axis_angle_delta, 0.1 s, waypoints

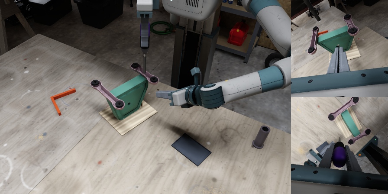R 565 53 461, 0 0 -100, -86 -52 0, 33. L 564 127 232, -18 -83 -53, -91 34 -23, 2. Base. Camera 1258 484 976, -61 -37 -70, -53 85 0

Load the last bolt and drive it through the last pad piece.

right position: 0.1 0.6 -0.5; rotation: 0.94 -0.28 0.18 0.3; gripper: 2.3
left position: -0.2 -4.5 4.3; rotation: -0.48 0.83 0.28 19.7; gripper: 0.0
base: 0.0 0.0 0.0
